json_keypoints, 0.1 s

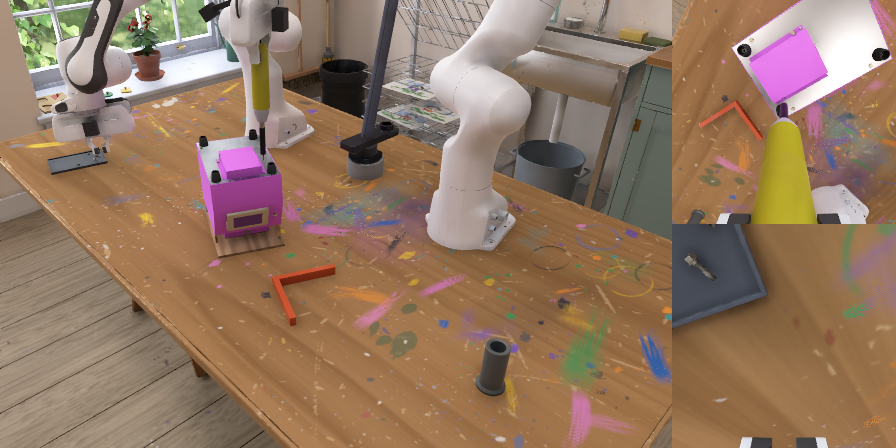R 520 -484 71, 4 23 -97, -85 53 9, 12. L 399 99 427, 4 -1 -100, -82 -57 -3, 34. Camera 1031 974 735, -58 -61 -54, -73 69 0
{"right": {"points": [514.3, -511.6, 188.1, 533.2, -492.3, 70.1, 506.1, -475.4, 72.9]}, "left": {"points": [394.6, 99.8, 546.6, 376.9, 83.9, 425.9, 420.9, 114.4, 427.3]}}

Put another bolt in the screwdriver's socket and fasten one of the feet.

{"right": {"points": [510.9, -539.7, 173.6, 528.6, -533.0, 54.0, 497.4, -525.7, 54.1]}, "left": {"points": [394.7, 99.8, 547.8, 390.8, 93.3, 427.6, 407.2, 104.7, 428.1]}}
